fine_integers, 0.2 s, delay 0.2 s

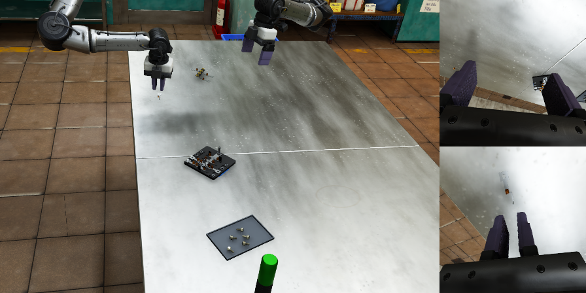R 277 -63 69, -11 2 -99, 26 97 -1, 16. L 382 248 234, 4 -14 -99, 95 31 0, 94. Base. Camera 1747 -198 867, -79 21 -58, 19 98 9
27692,-6343,6916,-3918,-30079,-132,1597,38248,24754,23441,17776,24391,-1358,9383,0,0,0

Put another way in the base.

27975,-6338,6979,-3924,-30109,-140,1597,38493,24765,23518,17760,24376,-1331,9383,-2841,5,-5
